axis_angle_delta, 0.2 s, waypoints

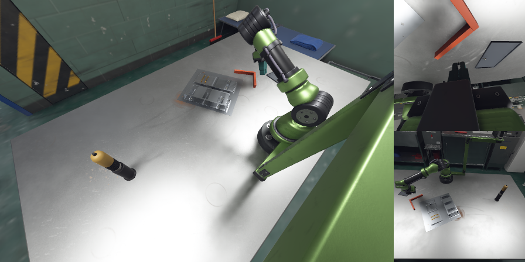R 290 -280 70, -48 -6 -88, 9 -100 2, 6. Camera 31 455 531, 39 -35 -85, -66 -75 0

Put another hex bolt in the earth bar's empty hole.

position: 3.4 4.6 0.5; rotation: 0.02 -0.67 -0.74 16.3; gripper: 0.3
